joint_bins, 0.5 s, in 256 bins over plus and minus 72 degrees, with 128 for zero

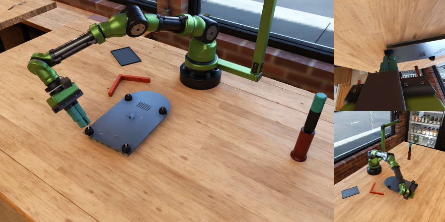R joints 16 66 -24 50 13 118 6, 513 -125 62, -5 63 -78, -100 -8 0, 6. Camera 968 527 720, -63 -45 -63, -58 81 0

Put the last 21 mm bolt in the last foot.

128 129 128 128 129 127 128 0
